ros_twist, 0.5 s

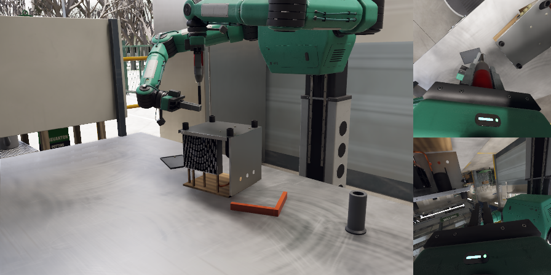R 484 -157 224, -49 85 -18, -87 -50 0, 7. L 479 -149 353, 0 0 -100, 69 72 0, 34. Camera 1343 864 438, -64 -73 -24, -75 67 -3

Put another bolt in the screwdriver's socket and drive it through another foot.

right_twist: {linear: {x: 0.006, y: -0.011, z: 0.002}, angular: {x: 0.00, y: 0.00, z: 0.00}}
right_gripper: {position: 0.015}
left_twist: {linear: {x: 0.001, y: 0.009, z: 0.009}, angular: {x: 0.00, y: 0.00, z: 0.00}}
left_gripper: {position: 0.024}
